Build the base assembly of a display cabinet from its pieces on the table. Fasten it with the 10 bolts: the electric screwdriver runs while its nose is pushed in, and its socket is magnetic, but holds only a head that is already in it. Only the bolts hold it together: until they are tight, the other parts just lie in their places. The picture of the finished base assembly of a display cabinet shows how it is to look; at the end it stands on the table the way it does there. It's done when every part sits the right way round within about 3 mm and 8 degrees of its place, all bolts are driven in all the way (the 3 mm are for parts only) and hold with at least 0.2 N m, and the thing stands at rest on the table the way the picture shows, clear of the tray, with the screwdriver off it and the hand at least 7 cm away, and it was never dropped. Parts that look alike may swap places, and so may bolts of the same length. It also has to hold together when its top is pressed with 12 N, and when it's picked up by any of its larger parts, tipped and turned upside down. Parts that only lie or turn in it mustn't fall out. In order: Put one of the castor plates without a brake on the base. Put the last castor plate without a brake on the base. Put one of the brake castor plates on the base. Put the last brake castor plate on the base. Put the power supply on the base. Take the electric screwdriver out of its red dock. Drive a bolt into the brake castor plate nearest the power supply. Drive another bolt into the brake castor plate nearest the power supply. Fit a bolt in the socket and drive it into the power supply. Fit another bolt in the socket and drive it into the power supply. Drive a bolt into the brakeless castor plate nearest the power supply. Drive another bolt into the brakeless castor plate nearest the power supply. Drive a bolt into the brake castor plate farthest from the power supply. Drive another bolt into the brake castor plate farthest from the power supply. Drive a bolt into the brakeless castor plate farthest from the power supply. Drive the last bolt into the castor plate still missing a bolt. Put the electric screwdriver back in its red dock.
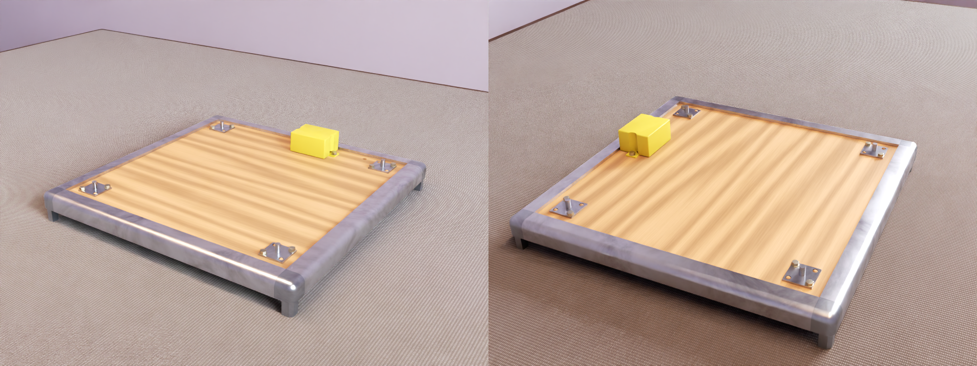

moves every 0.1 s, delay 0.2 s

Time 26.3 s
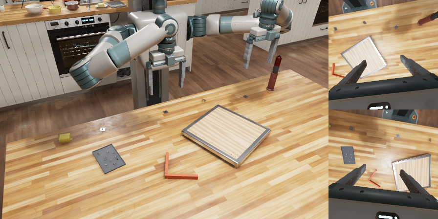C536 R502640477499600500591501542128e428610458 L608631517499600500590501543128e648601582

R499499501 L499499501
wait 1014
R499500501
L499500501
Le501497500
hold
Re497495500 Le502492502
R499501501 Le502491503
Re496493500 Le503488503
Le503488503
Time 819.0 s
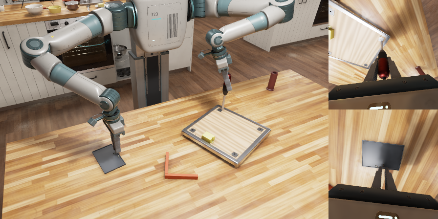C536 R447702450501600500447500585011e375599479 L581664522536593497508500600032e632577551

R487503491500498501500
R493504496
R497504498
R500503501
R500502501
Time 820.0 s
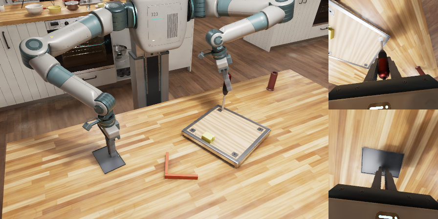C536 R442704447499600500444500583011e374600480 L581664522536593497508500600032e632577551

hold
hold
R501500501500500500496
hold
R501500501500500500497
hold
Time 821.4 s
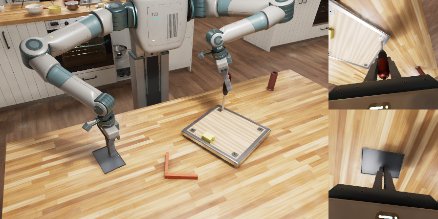C536 R441705446499600500444500583006e374600480 L581664522536593497508500600032e632577551

R484499497
R487500498
R492501499
hold
R499500501499500500505
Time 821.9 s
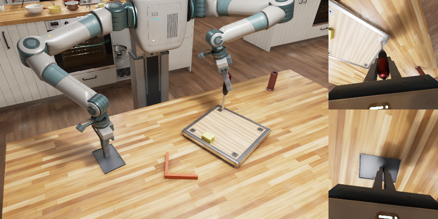C536 R436704445499600500444500583006e371599483 L581664522537593497508500600032e632577551

hold
hold
R500499501500500500500
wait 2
R500498501
R500494501e502495498
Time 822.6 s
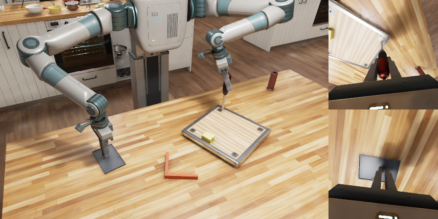C536 R435705445500600500444500583011e370599484 L581664522536593497508500600032e632577551

R502489502
R506487504
R510488507
R513490509
R514492509
R510495507
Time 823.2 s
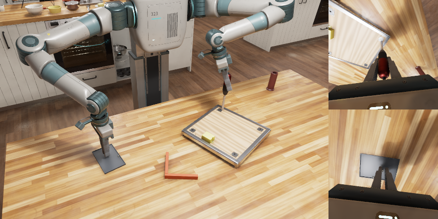C536 R436702446500600500444500583011e370598483 L581664522536593497508500600032e632577551

hold
hold
hold
hold
hold
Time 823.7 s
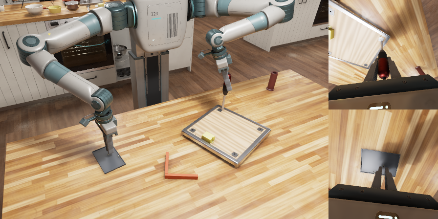C536 R440700448500600500444500583011e371598483 L581664522537593497508500600032e632577551

hold
hold
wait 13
R502499502501500499503
R504501503503500495500
R505502504505499492497
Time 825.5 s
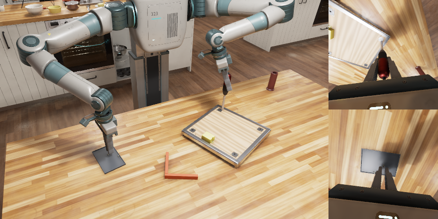C536 R440700448500600500444500583011e371598483 L581664522536593497508500600032e632577551

hold
hold
hold
hold
hold
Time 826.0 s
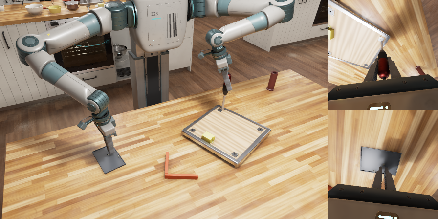C536 R441701448506600504444500583009e370598484 L581664522537593497508500600032e632577551

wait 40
R500500501
R500502501
R499504500501500500500
R499505500
R499505499
R500504500
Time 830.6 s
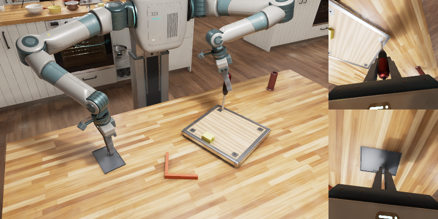C536 R441702448507600504444500583009e370598484 L581664522536593497508500600032e632577551

R500503500
R500502501
R500502501
hold
R501501501
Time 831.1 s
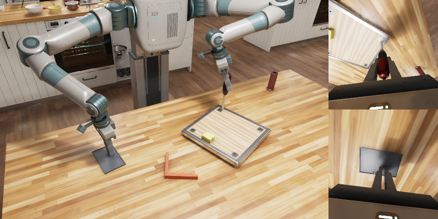C536 R441704448507600505444500583009e371599483 L581664522536593497508500600032e632577551

hold
hold
hold
R500499501500500500503
R500499501500500500503
R500499501500500500496
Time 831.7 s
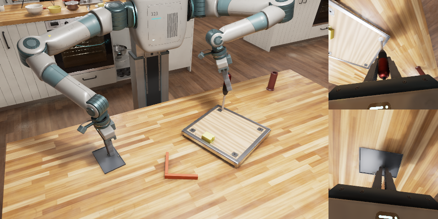C536 R441704448507600505444500583009e371599483 L581664522536593497508500600032e632577551

hold
hold
hold
R500499501500500500497
hold
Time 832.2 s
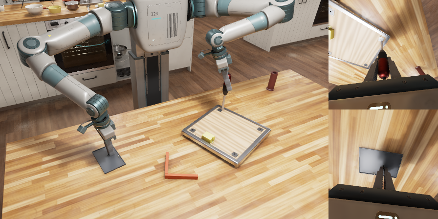C536 R441704448507600505444499583005e371599483 L581664522536593497508500600032e632577551

hold
hold
hold
hold
hold
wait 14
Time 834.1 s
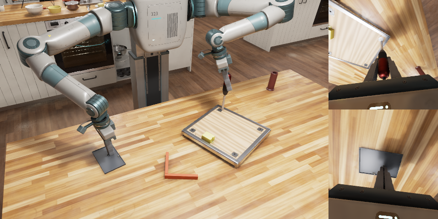C536 R440704448507600505444499583002e371599483 L581664522536593497508500600032e632577551

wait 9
R501496501
R501490502
R502479502
R503469503500499500500
R513466507500490498500
R527469513500478495500
R543479520500465492500e514495488
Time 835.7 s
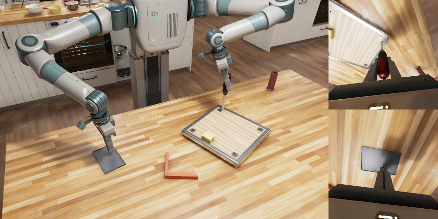C536 R441698448507600505443500582002e370598484 L581664522537593497508500600032e632577551

R556487525500456489500
R563493528499450487500
R567496530498448486500
R568495531496447485500e533507477
R568494531495448484500
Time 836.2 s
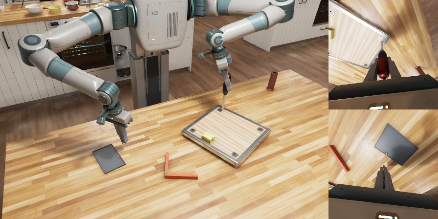C536 R459692456515598511411508545002e374596480 L581664522536593497508500600032e632577551

R567494531494448482500
R566494531493448482500
R566495531492448481500e538511481
R567495532491449480500
R568495532490450479500
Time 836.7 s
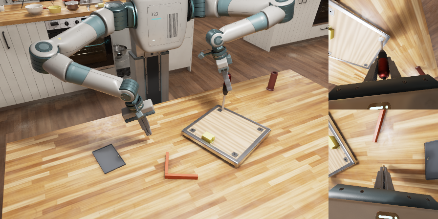C536 R484690467526595518408530476002e387600472 L581664522536593497508500600032e632577551

R568496533488450478500
R568494532487451477500e544515485
R568494531486452477500
R568494530485453476500
R568494530483453475500
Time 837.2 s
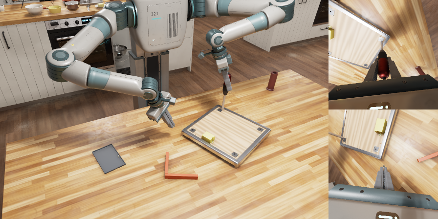C536 R511689479536589526455542421002e403605465 L581664522536593497508500600032e632577551

R567495530482454474500
R567496530481455473500e549521495
R564496530481458474500
R560497529482461475500
R550501525485470480500
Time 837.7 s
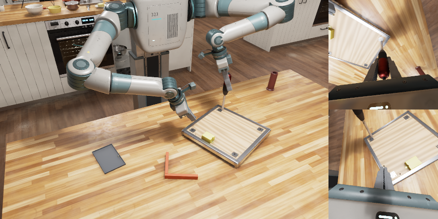C536 R534688489545583532517528405002e421612462 L581664522536593497508501600032e632577551

R538507519489479486500
R528513514494489492500
R521518510497495496500
R515517507
R510514504
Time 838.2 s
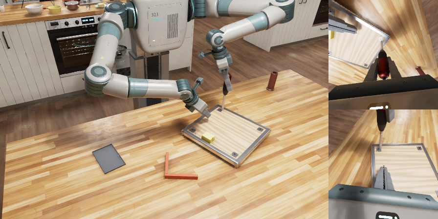C536 R554690498552577537557501418002e436619462 L581664522536593497508501600032e632577551

R505510502
R503508501
R501507501
R500506501
R500504501
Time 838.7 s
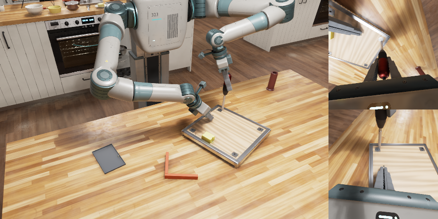C536 R558695499552577537557500418002e441623463 L581664522536593497508501600032e632577551

hold
R500501501
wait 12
L500497501
L499492501
L499482501
L498471501
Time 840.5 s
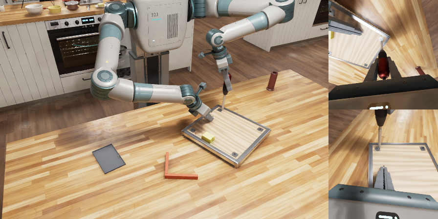C536 R558696499552577537557501418002e441624463 L581664522536593496508501600032e632577551

L499464497496503504500e510476519
L501461490490508511500
R499497501 L503464483483514519500
R499491501 L505469478476519526500
R497482500e498487497 L505477478475520526500e548522597
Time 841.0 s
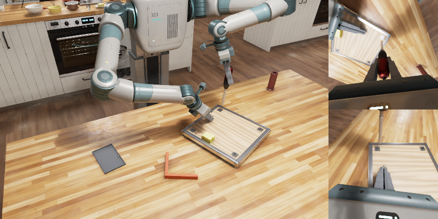C536 R558696499553576537557500418002e441624463 L581653520530595490512506599032e634571556

R494471500 L504484481477517522500
R491469497 L500492485483512515500
R489472494501500498500 L496500489489507508500
R494478495 L494504492
R501484499
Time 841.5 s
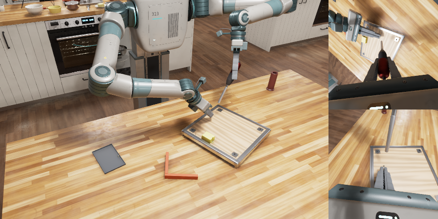C536 R556688499552577537557500418002e439620462 L582647512497592460526539588032e651576587

R509488505 L497501499499501501500
R513491509
R512493508
hold
hold
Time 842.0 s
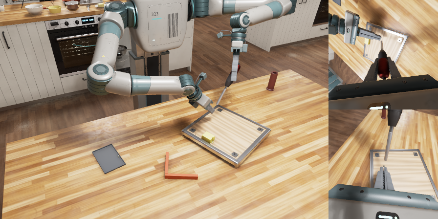C536 R558683499553576538557500418002e439617461 L581648511494590458528542586032e652579590

hold
hold
hold
hold
hold
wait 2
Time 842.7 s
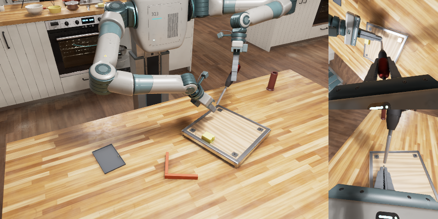C536 R560682500553576538557500418002e441617461 L581648511494590457528542586032e652580590

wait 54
R499498501501500498500
R501497502503500495500
R502497502506500492500
R503496503507500489500
R502495503508500489500
R502495502507500489500
R501495502506500491500
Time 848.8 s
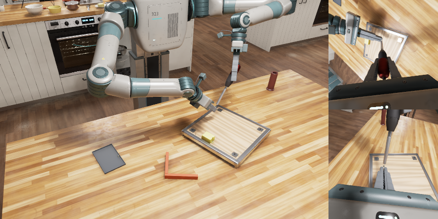C536 R560682500559569542558500418002e438621462 L581648511494590457528543586032e652580590

R502495502
hold
R501497502
hold
R500498502
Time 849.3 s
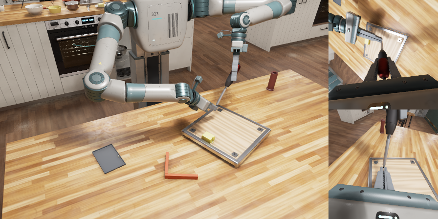C536 R561680501565560546557500418002e433627465 L581648511494590457528542586032e652580590

hold
R500499502
R501499502
hold
R501499502499500501500
R500498501497500504500e510488495 L498499500
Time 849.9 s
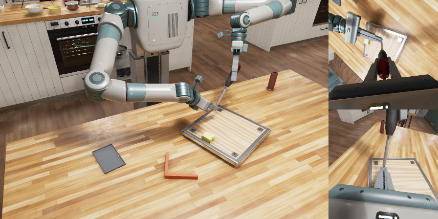C536 R562680501565560546557500418002e434627465 L581648511494590458528542586032e652579590

R499498501495500507500 L498498500498502500500
R499497501494500509500 L498498499496508498500
R498497500493500510500 L498497498492516496500
R498496500493500510500 L497497497488524493500
R498497500494500509500 L496497497484531491500e507509528
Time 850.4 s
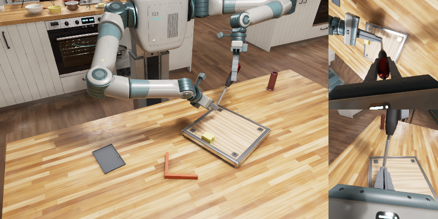C536 R562680501560567543557500418002e437622463 L581648511494590457532543585032e652579590

R498497501 L495496498483535489500
R499497501 L495496498482537488500
R499498501 L494497498482538488500
L494496498481538488500
L493496498481539487500
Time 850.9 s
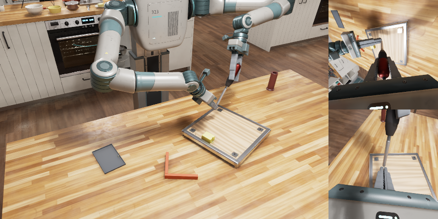C536 R561679501554575538557501418002e442614461 L581647509484581443568551553032e654582601

R500497500 L493496499481539487500
R499498500 L493495500482539487500
L493496501482537488500
L493496501483535488500
L494497501486529490500
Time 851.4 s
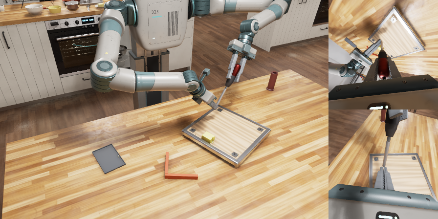C536 R561679501554575538557501418001e443614461 L578646508465570438590543498032e655585613

L496497501491519494500
hold
L498498501498503499500
hold
hold
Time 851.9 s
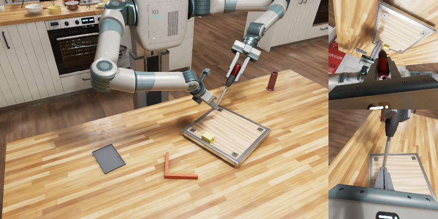C536 R562679501554575538557501418001e443614461 L577645508453565440588532465032e655584618

hold
hold
hold
hold
hold
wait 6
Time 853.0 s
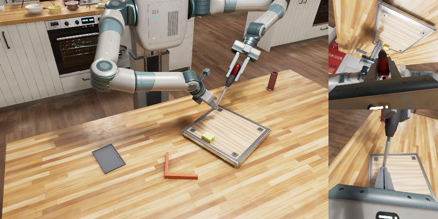C536 R562679501554575538557501418001e442614461 L577645508453565440588532465032e655584618

hold
hold
hold
hold
hold
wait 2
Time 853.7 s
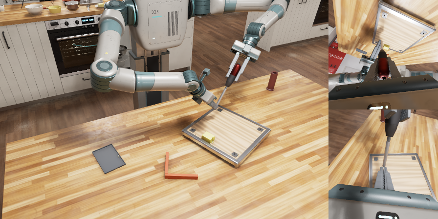C536 R562679501554575538557501418001e442614461 L577645508453565440588532465032e655584618

hold
hold
hold
hold
hold
hold
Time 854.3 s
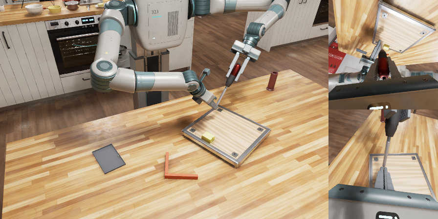C536 R562679501554575538557501418001e442614461 L577645508453565440588532465032e655584618

hold
hold
hold
hold
hold
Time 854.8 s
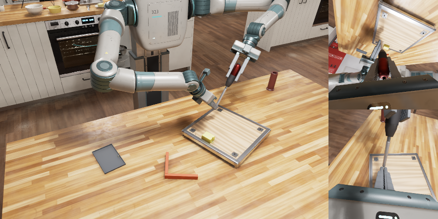C536 R562679501554575538557501418001e442614461 L577645508453565440588532465032e655584618

hold
hold
hold
hold
hold
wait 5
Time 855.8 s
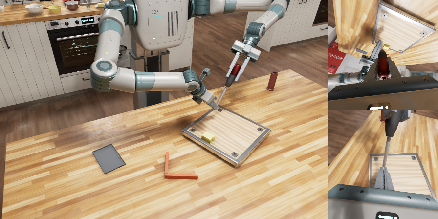C536 R562679501554575538557501418001e442614461 L577645508453565440588532465032e655584618

hold
hold
hold
hold
hold
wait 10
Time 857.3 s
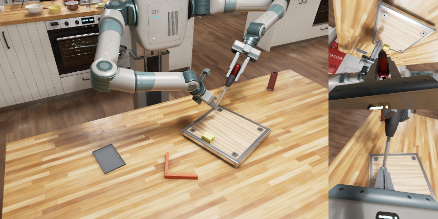C536 R562679501554575538557501418001e442614461 L577645508453565440588532465032e655584618

hold
hold
hold
hold
hold
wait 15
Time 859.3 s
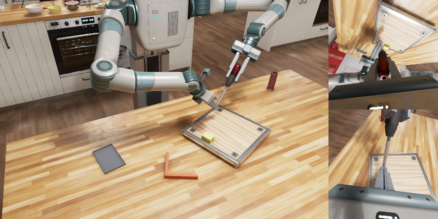C536 R562679501554575538557501418001e442614461 L577645508453565440588532465032e655584618

hold
hold
hold
R499500501499500500514
R499500501499500500508
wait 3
